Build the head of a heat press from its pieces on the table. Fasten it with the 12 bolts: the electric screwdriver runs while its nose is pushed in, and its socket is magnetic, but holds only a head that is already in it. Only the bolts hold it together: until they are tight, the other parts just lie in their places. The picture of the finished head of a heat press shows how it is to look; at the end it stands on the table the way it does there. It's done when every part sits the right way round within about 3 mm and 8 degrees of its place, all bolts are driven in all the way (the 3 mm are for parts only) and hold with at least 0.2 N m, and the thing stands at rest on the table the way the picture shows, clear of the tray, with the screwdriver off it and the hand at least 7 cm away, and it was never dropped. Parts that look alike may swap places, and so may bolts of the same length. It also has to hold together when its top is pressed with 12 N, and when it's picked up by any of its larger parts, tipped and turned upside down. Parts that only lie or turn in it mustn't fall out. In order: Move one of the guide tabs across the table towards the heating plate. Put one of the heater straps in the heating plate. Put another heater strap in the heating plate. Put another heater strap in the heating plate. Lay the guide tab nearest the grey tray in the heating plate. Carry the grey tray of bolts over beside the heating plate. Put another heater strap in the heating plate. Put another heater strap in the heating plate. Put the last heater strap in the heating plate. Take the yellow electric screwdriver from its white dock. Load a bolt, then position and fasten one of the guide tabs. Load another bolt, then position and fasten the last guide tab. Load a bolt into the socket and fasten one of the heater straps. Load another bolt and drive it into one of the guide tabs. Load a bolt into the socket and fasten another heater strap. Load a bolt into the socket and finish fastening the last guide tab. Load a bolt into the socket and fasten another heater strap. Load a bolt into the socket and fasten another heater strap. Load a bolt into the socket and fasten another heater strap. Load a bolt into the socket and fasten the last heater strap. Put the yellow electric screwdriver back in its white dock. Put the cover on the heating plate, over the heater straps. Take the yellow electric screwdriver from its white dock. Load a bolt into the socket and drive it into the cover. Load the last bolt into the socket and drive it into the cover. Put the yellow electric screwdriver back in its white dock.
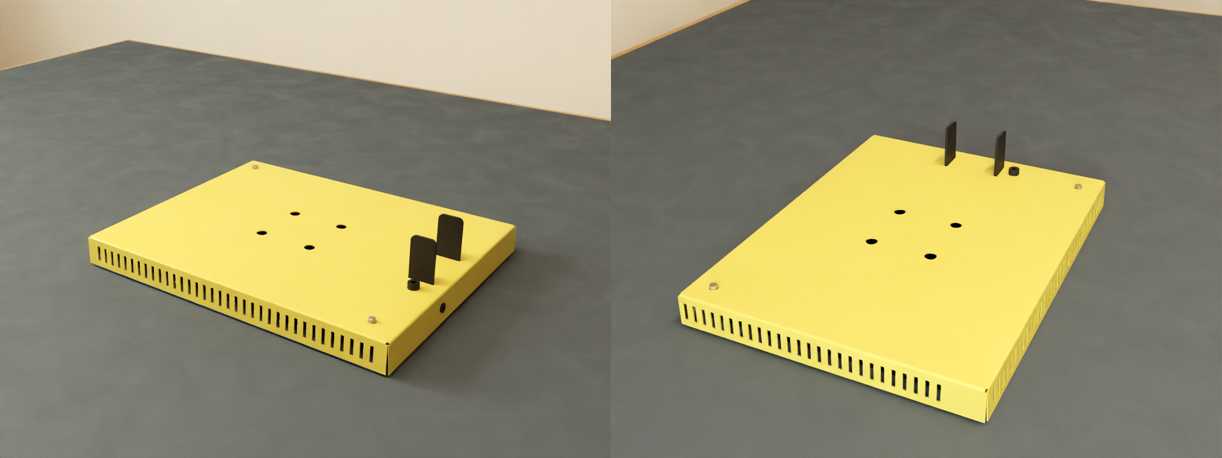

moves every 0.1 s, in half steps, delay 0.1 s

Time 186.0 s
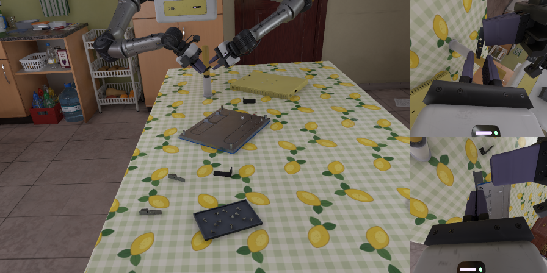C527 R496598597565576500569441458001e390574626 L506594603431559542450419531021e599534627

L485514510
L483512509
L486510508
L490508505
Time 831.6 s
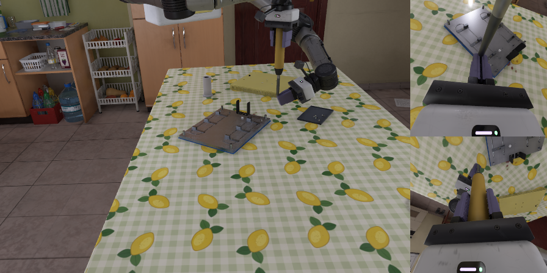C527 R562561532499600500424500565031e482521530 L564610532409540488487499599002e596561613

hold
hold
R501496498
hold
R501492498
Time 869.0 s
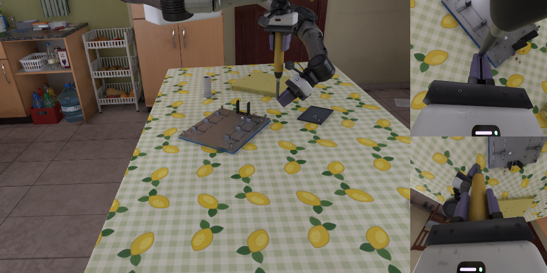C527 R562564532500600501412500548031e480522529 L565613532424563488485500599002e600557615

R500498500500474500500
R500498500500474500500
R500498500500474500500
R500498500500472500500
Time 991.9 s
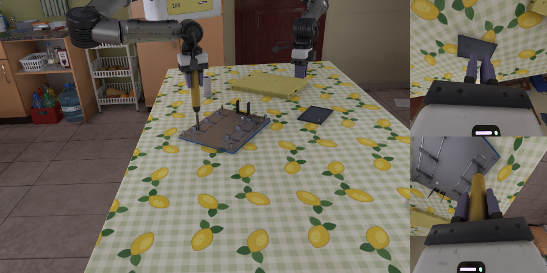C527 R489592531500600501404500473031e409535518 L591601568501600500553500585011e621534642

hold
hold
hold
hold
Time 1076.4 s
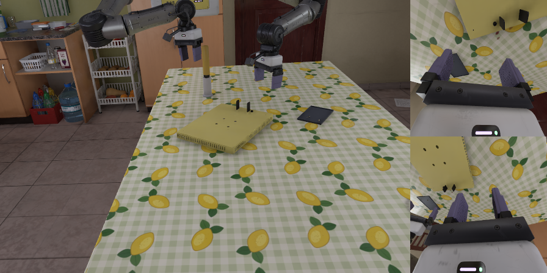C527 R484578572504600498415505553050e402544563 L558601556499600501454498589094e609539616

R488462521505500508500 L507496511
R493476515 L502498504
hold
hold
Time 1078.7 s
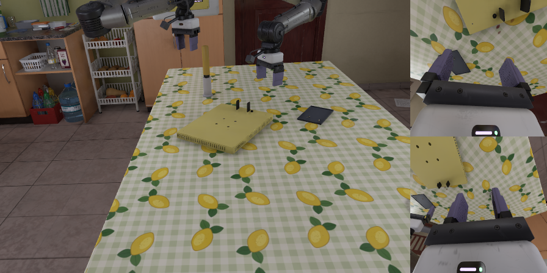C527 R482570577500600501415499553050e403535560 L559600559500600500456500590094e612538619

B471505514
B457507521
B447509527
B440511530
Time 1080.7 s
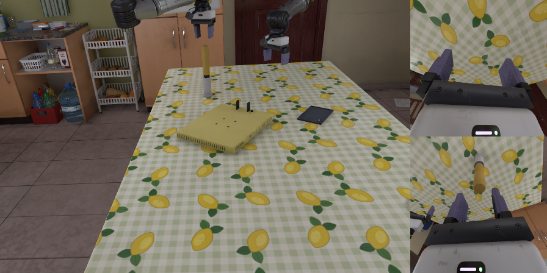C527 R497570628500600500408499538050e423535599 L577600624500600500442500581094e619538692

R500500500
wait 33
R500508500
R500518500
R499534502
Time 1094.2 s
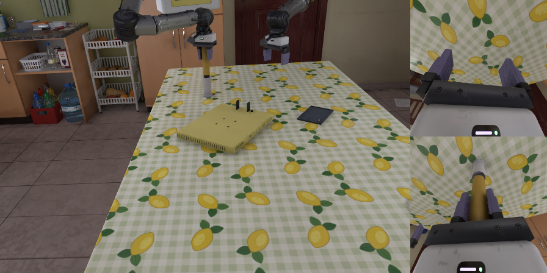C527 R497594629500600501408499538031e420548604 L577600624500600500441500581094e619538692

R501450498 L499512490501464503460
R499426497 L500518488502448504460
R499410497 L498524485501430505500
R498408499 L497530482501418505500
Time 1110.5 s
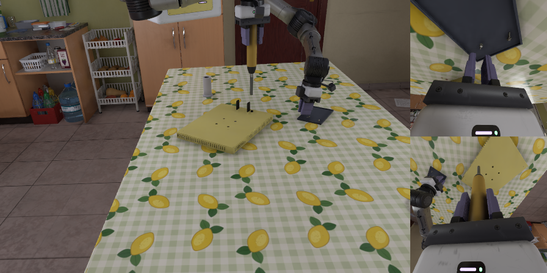C527 R538555518499600500404499473031e457518518 L592632552482598496517500402011e605562631

L503508499500496500500
L502510501
L500510500
L500510500
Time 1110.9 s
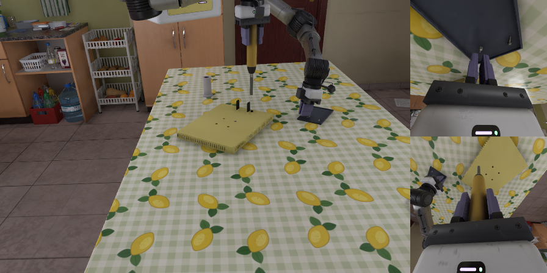C527 R538555518499600500404499473031e457518518 L593634552482598496520500402008e604563631

L500508500
L500508500
L500506500
L500506500
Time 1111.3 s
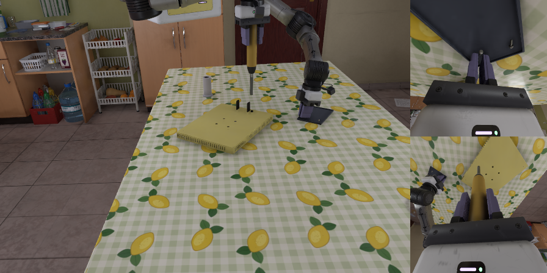C527 R538555518499600500404499473031e457518518 L593636552483598496520500402008e603564631

L501504498
L499504497
hold
hold
L500502500500500500492
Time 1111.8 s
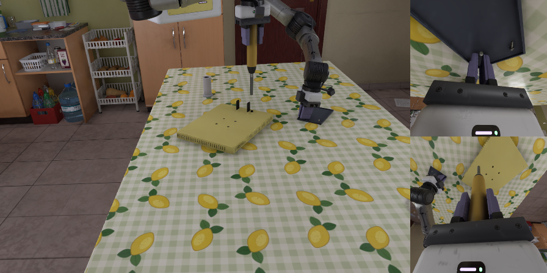C527 R538555518499600500404499473031e457518518 L593637552483598496520500402008e603564631

hold
hold
hold
hold
hold
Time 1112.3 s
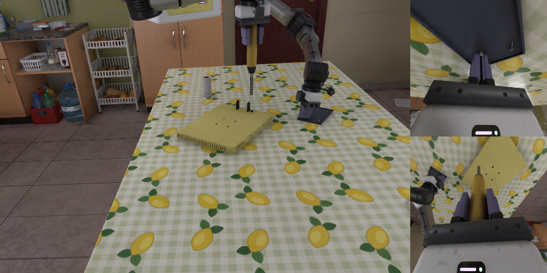C527 R538555518499600500404499473031e457518518 L593637552483598496520500402002e603564631

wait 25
L498498499
L498492499
L500482500
L500474500
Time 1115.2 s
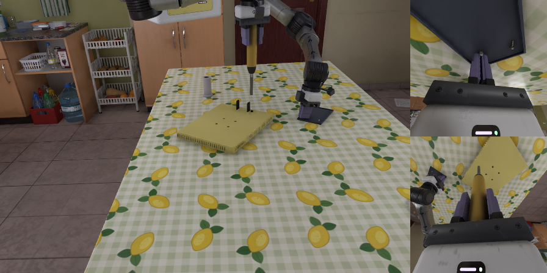C527 R538555518499600500404499473031e457518518 L592637552483598496520500402002e603564631

R504496500 L497474498496508502500
R508496502 L494480494494520506500
R520496510 L487484490489536510500
R536496517 L482486487485550514500
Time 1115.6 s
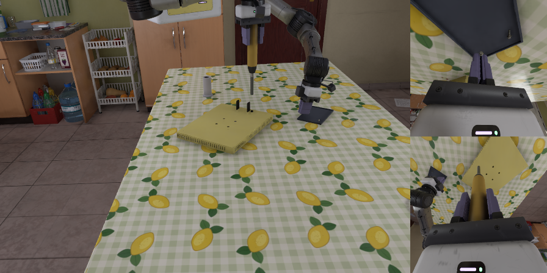C527 R538555518499600500404499473031e457518518 L592632552481598495513498401002e605562632

R558494528 L477486484478566517500
R573492537 L475482483471576520500e499496490
R578496540 L472478481464582520500
R573502535 L473478479460582520500
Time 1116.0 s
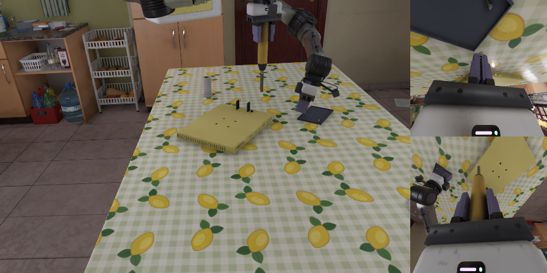C527 R549554524499600500404499473031e468517523 L587629549466594493470482406002e604562630

R554512526 L470482480456580518500
R536520517 L467482480452578518500
R518520509 L469480481447576517500
R507516504 L470478480443574517500
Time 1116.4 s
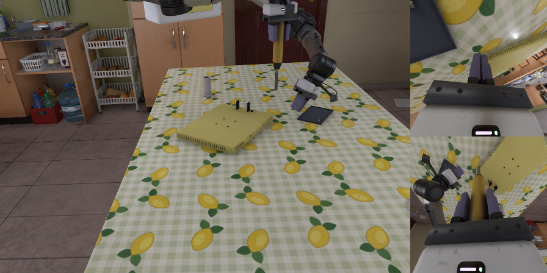C527 R561557530499600500404499473031e480518530 L581624545448585489431451447002e602563628

L470476480440570515500
L469476479436568513500
L469476481433566513500
L472478481431562514500e483512485
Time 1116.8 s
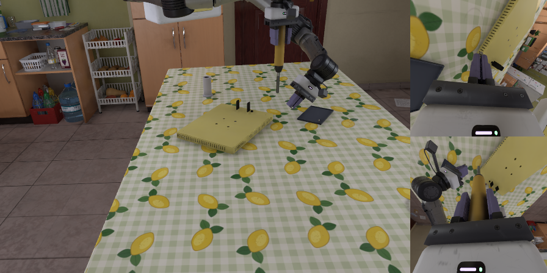C527 R562559530499600500404499473031e481519530 L575620541433573486426434511002e599566626

L472478481427558512500
R500498500 L472476481424554510500
L472476481423550512500
L475478480426544511500
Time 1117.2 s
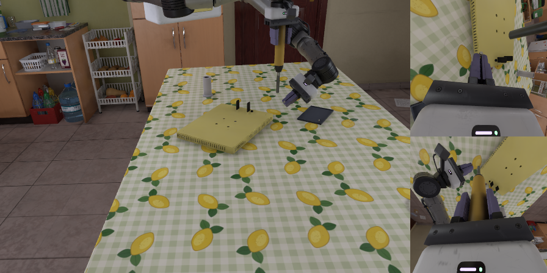C527 R562559530499600500404499473031e481519530 L569615537420558483449450570002e595570623

L480482483434536509500
L484484488445526506500
L489490491460518504500
L492494493476510502500
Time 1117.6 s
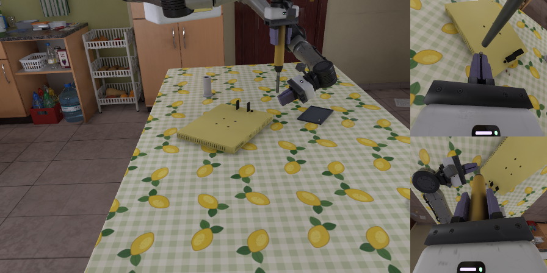C527 R562559530499600500404499473031e481519530 L565611533412544481474489596002e590573620

L498494496488506500500
L500496500496502500500
hold
hold
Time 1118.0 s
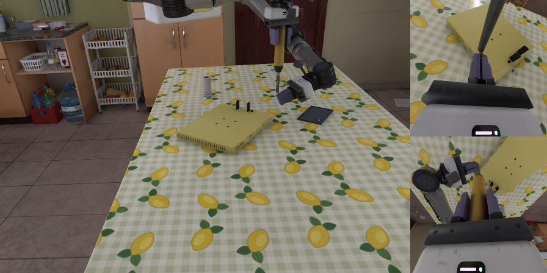C527 R562559530499600500404499473031e481519530 L564610532411541481480500598002e589573619

hold
L501500498
hold
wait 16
R501502503
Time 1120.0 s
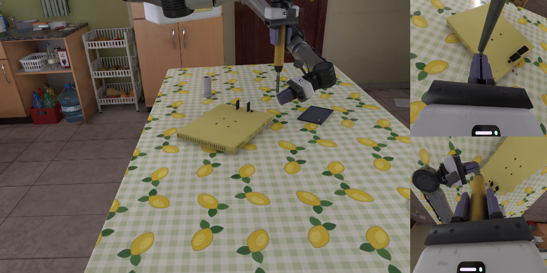C527 R562559530499600500404499473031e481519530 L564610532411541481479500598002e589573619

R501504503
R501506503
R502506501
R502504501
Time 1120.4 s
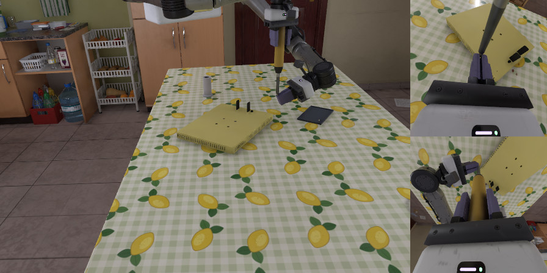C527 R562560531499600500404499473031e481520530 L564610532411541481479500598002e589573619

R500502500
hold
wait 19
R500500500
R500500500500504500500
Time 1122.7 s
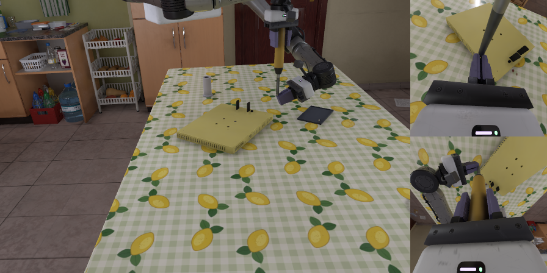C527 R562561531500600500404499473031e481520530 L564610532411541481479500598002e589573619

R500500500500514500500
R500502500500522500500e500496500
R500502500500526500500
R501500498500528500500
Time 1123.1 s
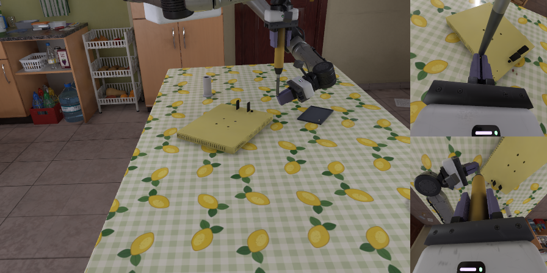C527 R562561531500600500401500484031e481520530 L564610532411541481479500598002e589573619

R500502500500528500500
R500500500500526500500
R500500500500526500500
R500500500500528500500
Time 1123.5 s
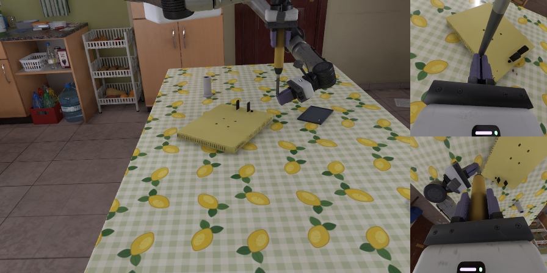C527 R562561531499600500400499503031e481520530 L564610532411541481479500598002e588572619

R500500500500528500500
R500500500500526500500
R500500500500526500500
R500500500500526500500
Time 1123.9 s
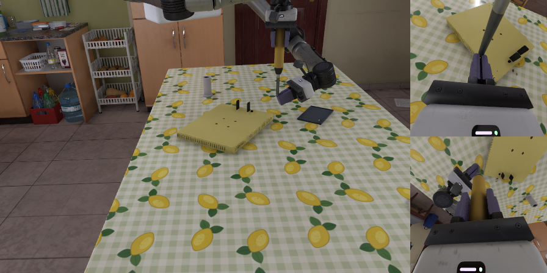C527 R562561531499600500403499523031e481521530 L564610532411541481479500598002e588572619

R500500500500526500500
R500498500500526500500
R500498500500528500500
R500498500500528500500e500496500
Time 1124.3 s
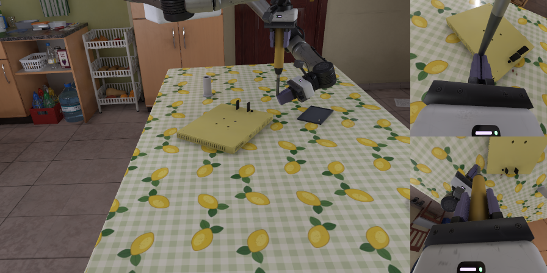C527 R561561531499600500409500541031e481522531 L564610532411541481479500598001e588572619

R500498500500526500500
R500496500500526500500
R500498500502526501500
R500498500502522501500
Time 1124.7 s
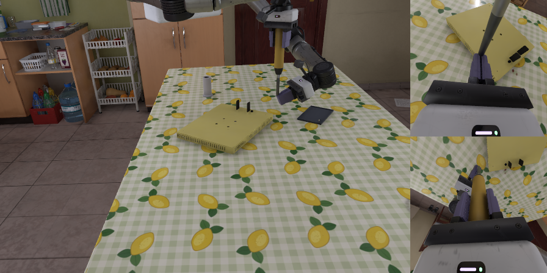C527 R561561532500600500418500557031e481522531 L564610532411541481479500598001e588572619

R500498500500512500500
hold
hold
R500498500502500501500
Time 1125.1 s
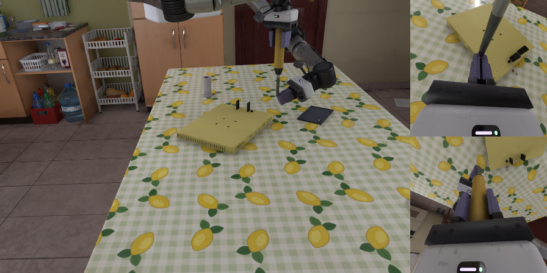C527 R561562532499600500424500565031e481522531 L564610532411541481479500598002e588572619

hold
hold
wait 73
L500500500500500500514
L500500500500500500509
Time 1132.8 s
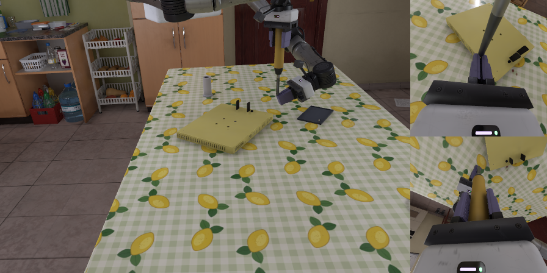C527 R561562532499600500424499565031e481522531 L564610532411541481479500598002e588572619

hold
hold
R500496500
R501492498
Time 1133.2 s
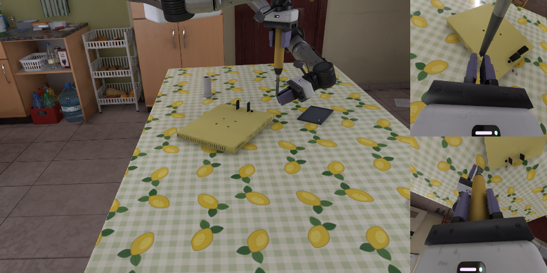C527 R561562532499600501424499565031e481522531 L564610532411541481479500598011e588572619

R501486498 L504500500
R500478500 L511500502
R496474500 L519498504
R488478497 L525498508499502497500
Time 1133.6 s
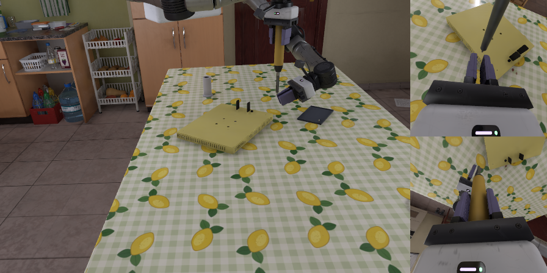C527 R561559532499600501424499565031e481521531 L565610533411541481479500598011e588572619

R474490496 L527496514496502491500
R454506495 L523496521494506480500
R434518493 L518496532491510469500
R415524490 L524494542486516457500
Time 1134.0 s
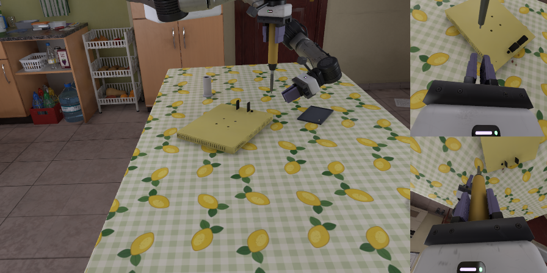C527 R554558531499600501424499565031e476521527 L570609536415549482483505598011e592571622

R401524489 L532490552484520446500
R397526489500500500500 L541488560483526439500
R395526488e397518470 L544486566485532435500
R396528491 L544482566489536433500
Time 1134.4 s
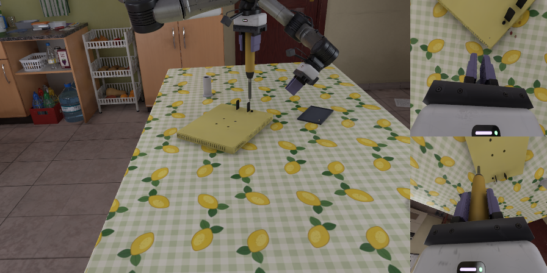C527 R534564529500600500424500565031e457527520 L577607547438577487504519598011e602566634

R396528491 L542480563493538435500
R396530493 L540482562498538438500
R396530491 L538484558501536444500
R394528490 L532486547505530454500
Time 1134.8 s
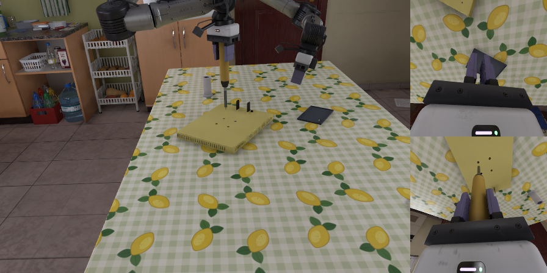C527 R512570527500600500424500565031e435531516 L586603561477597494538514591011e611557643

R392526489 L527488537506524464500
R396526491 L516492524505516477500
R401528494e397498520 L509494512503510488500
R413528494 L504498505503504495500
